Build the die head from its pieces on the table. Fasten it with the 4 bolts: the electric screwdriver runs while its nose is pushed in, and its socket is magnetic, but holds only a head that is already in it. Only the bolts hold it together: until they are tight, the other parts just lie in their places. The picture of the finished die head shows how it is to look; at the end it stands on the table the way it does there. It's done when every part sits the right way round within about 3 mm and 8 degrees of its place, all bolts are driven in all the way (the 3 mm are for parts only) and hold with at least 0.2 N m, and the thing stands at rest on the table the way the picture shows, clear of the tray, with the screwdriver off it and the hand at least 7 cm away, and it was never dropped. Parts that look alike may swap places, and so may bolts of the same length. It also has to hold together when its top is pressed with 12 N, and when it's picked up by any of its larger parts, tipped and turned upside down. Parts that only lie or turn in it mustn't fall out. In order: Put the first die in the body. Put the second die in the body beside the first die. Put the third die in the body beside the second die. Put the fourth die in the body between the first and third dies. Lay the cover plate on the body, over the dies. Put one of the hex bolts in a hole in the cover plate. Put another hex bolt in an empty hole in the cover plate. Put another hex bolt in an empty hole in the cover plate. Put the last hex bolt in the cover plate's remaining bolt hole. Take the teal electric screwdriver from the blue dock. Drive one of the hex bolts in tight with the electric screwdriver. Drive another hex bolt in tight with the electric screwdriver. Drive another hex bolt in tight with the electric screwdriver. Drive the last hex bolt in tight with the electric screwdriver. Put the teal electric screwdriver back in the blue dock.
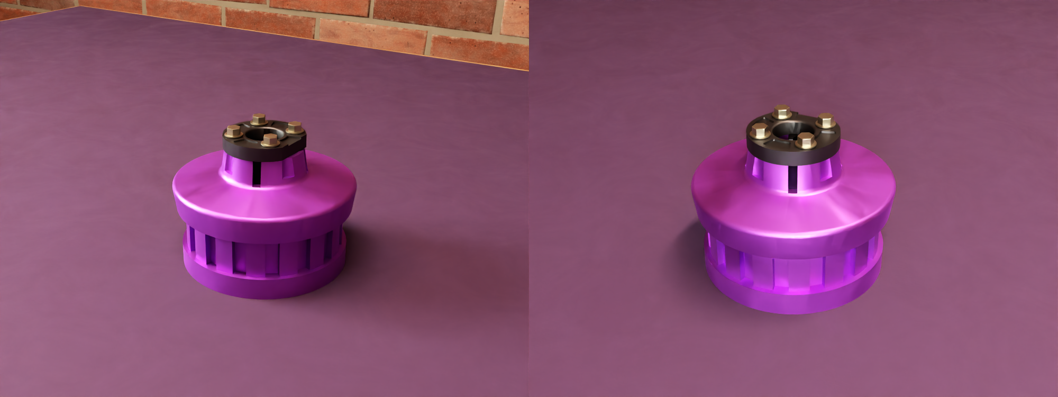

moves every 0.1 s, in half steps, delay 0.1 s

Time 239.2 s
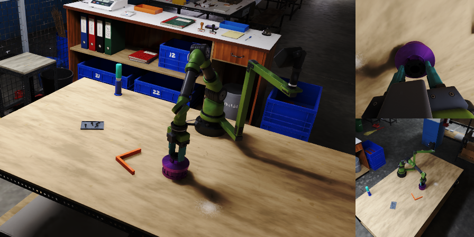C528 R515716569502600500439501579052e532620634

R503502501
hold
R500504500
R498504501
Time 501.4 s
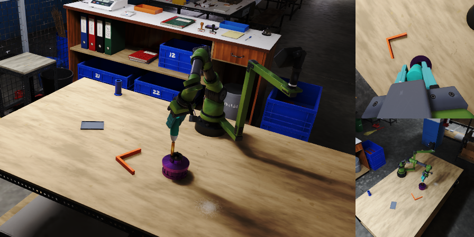C528 R507678572477592531581500559036e534621631

hold
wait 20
R500504500
R498500501
R498492501
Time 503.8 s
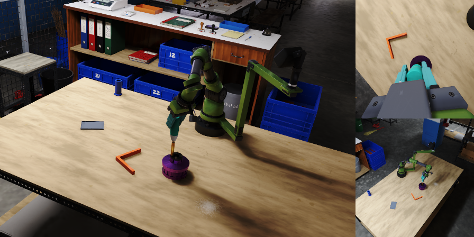C528 R508678572477592531581500559036e534621631

R498484501
R499472503
R500460507
R493464523e502486522
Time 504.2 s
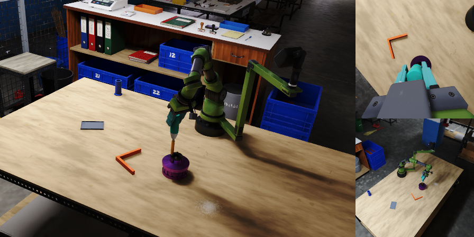C528 R507674572477592532581500559036e536620631

R482472544
R470480567
R465486585500498500500
R461486594
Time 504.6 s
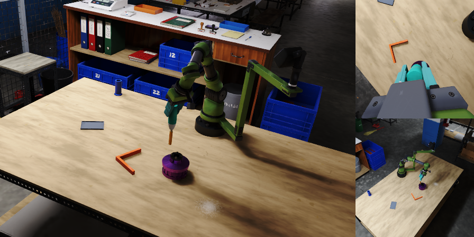C528 R504669581476592531580500559036e536615639

R461484594500498500500
R461486594
R458492593502498499500
R458494593
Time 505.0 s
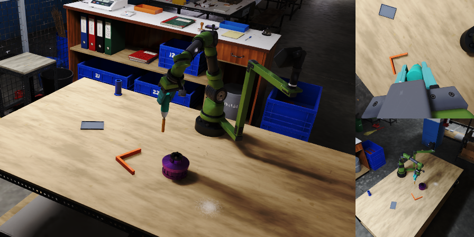C528 R495666602476592531580501561036e543608655

R460494592501498502500
R462492591
R462492591500498500500
R460494592
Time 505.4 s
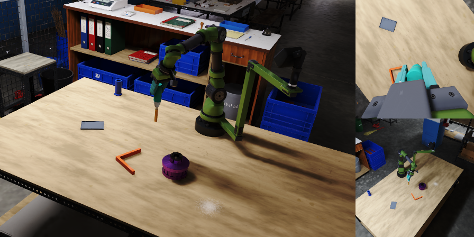C528 R486665623475592530579501562036e552605663

R459494590502498499500
R459494590
R461496589500498500500
R461496589
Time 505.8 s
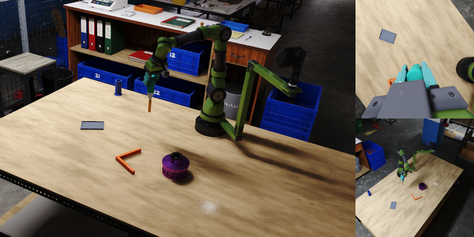C528 R477664643475592530578500563036e557604667

R461498589501498502500
R459498590
R457496591500498500500
R458498589500498500500
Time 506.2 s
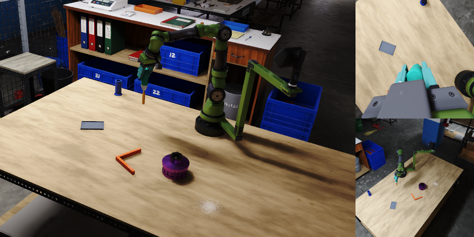C528 R468664662474592529577501564036e557604669

R461500589
R459502590501498502500
R458502589
R457502591500498500500
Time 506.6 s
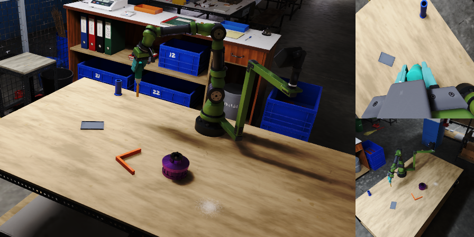C528 R457665685474592529576501565036e549605671

R455500592
R458500593500498500500
R460502592e454516532
R461502589503498501500
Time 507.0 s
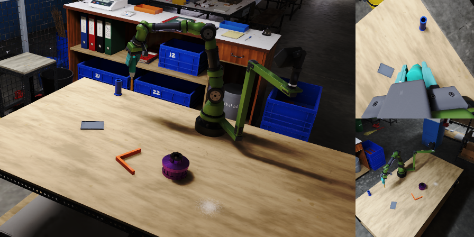C528 R449665703474592528575501566036e541607675

R461504589501498502500
R461506589
R462506591500498500500
R459506590
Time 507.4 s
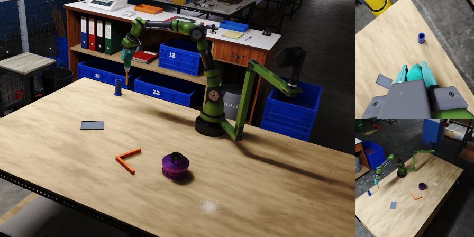C528 R440667723473592527574502567036e530612683

R455506592501498502500
R456508590501498502500
R460510588
R469514572503498501500
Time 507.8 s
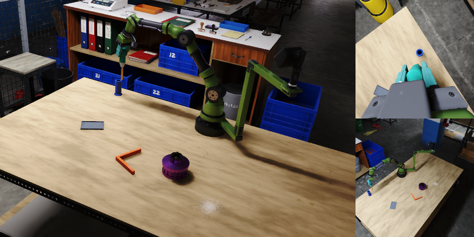C528 R431668743472592527573502569036e517623694

R480518552
R489514528
R495510510
hold
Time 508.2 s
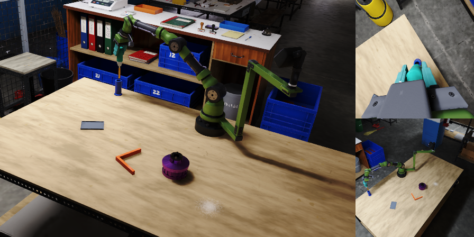C528 R426672755472592527572501569036e509634702

R499500498
hold
hold
hold
hold
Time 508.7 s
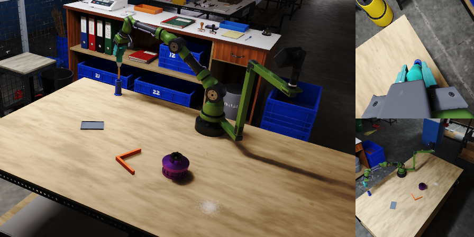C528 R425673755472592527572501569036e509635702

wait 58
R500502500
R500506500
R502514499
R500524500
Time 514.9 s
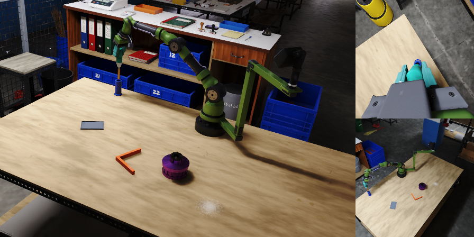C528 R425674755472592527572501569036e509635702

R500536500
R500544500
R500550500
R502552499
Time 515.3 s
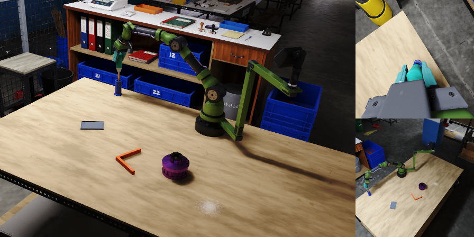C528 R425685755472592528572501569036e510633701

R502550499
R500546500e502506511
R501540502
R502526499
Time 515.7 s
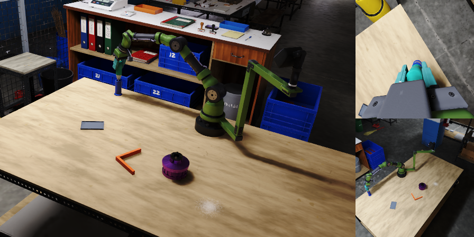C528 R425695755472592528572501569036e510634702

R501514497
R500506500
hold
R501500502499500498500
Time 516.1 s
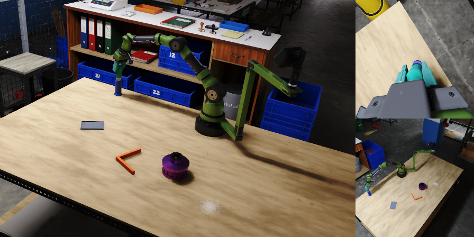C528 R425698755472592527572502569036e510634703

hold
hold
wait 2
R503502501500500500524
hold
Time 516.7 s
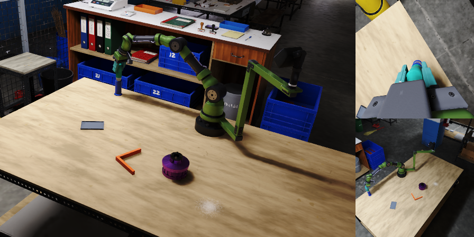C528 R425698755472592527572502569036e510634703

hold
hold
R499500498
hold
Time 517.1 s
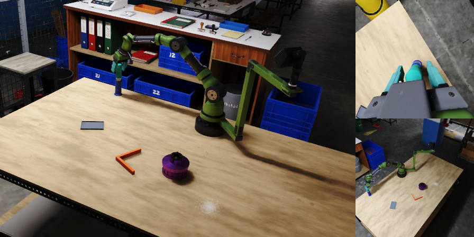C528 R425698755472592527572502569060e510634703

R501498497
R503492498
R508480493
R513466490
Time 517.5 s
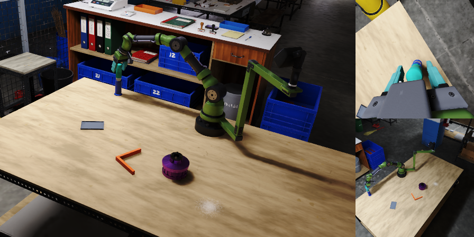C528 R426696754472592527572502569060e511633703

R515452486
R516444483
R515442482
R514440485
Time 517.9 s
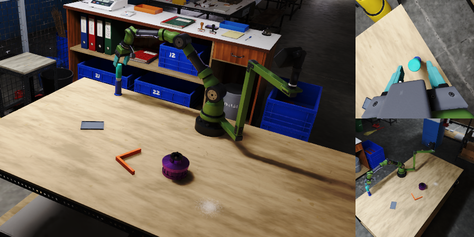C528 R429686751472592527572502569060e514628700

R513446487
R510462489
R506480494
hold
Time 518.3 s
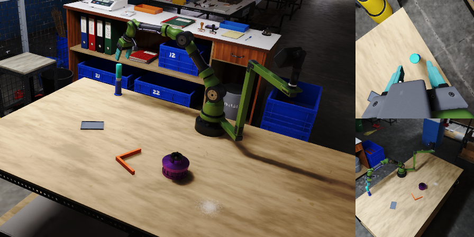C528 R432676749472592527572502569060e517624698

R500498500
hold
hold
hold
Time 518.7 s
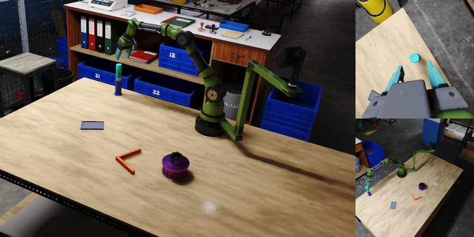C528 R432675749472592527572502569060e517624697

hold
hold
hold
hold
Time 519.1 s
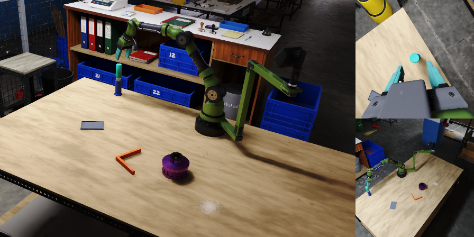C528 R432675749472592527572502569060e517624697

done
